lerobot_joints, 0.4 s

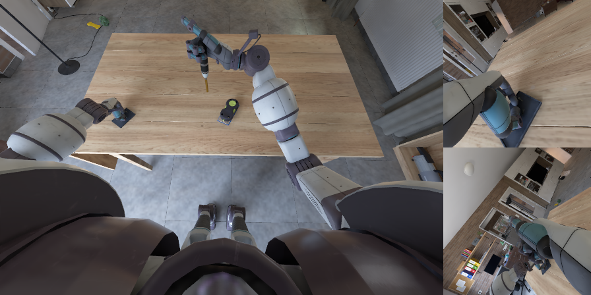R joints 35 13 -28 104 99 -57 35, 556 156 1159, -57 82 6, 82 57 -2, 0, tips 86 116 98, 32 48 81, 7 45 74. L joints 7 64 -19 95 25 -45 60, 567 604 762, 4 2 -100, -89 -45 -4, 0, tips 24 -46 133, 27 -71 135, 9 -55 93. Torso joints 550. Base. Camera 109 3 1504, 36 2 -93, 6 -100 0
{"right_j1.pos": 35.4, "right_j2.pos": 13.3, "right_j3.pos": -27.8, "right_j4.pos": 103.7, "right_j5.pos": 98.6, "right_j6.pos": -57.2, "right_j7.pos": 35.1, "right_grip.pos": 0, "right_thumb_x.pos": 85.8, "right_thumb_y.pos": 116.3, "right_thumb_z.pos": 98.3, "right_index_x.pos": 31.6, "right_index_y.pos": 47.7, "right_index_z.pos": 81.0, "right_middle_x.pos": 7.1, "right_middle_y.pos": 45.1, "right_middle_z.pos": 74.3, "left_j1.pos": 7.1, "left_j2.pos": 63.8, "left_j3.pos": -19.4, "left_j4.pos": 95.0, "left_j5.pos": 24.7, "left_j6.pos": -44.7, "left_j7.pos": 60.1, "left_grip.pos": 0, "left_thumb_x.pos": 23.9, "left_thumb_y.pos": -46.0, "left_thumb_z.pos": 133.1, "left_index_x.pos": 27.1, "left_index_y.pos": -70.8, "left_index_z.pos": 135.3, "left_middle_x.pos": 8.9, "left_middle_y.pos": -54.7, "left_middle_z.pos": 92.7, "t1.pos": 550.2, "forward.pos": 0.0, "left.pos": 0.0, "turn_left.pos": 0.0}

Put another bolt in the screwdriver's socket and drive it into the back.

{"right_j1.pos": 35.6, "right_j2.pos": 13.5, "right_j3.pos": -27.9, "right_j4.pos": 103.8, "right_j5.pos": 98.3, "right_j6.pos": -57.2, "right_j7.pos": 35.2, "right_grip.pos": 0, "right_thumb_x.pos": 83.3, "right_thumb_y.pos": 118.0, "right_thumb_z.pos": 98.8, "right_index_x.pos": 32.3, "right_index_y.pos": 49.3, "right_index_z.pos": 77.8, "right_middle_x.pos": 7.7, "right_middle_y.pos": 48.0, "right_middle_z.pos": 70.8, "left_j1.pos": 6.9, "left_j2.pos": 64.0, "left_j3.pos": -19.3, "left_j4.pos": 95.2, "left_j5.pos": 24.8, "left_j6.pos": -44.8, "left_j7.pos": 60.2, "left_grip.pos": 0, "left_thumb_x.pos": 23.9, "left_thumb_y.pos": -51.1, "left_thumb_z.pos": 133.1, "left_index_x.pos": 27.2, "left_index_y.pos": -64.9, "left_index_z.pos": 135.2, "left_middle_x.pos": 8.9, "left_middle_y.pos": -54.3, "left_middle_z.pos": 91.9, "t1.pos": 550.3, "forward.pos": 0.0, "left.pos": 0.0, "turn_left.pos": 0.0}
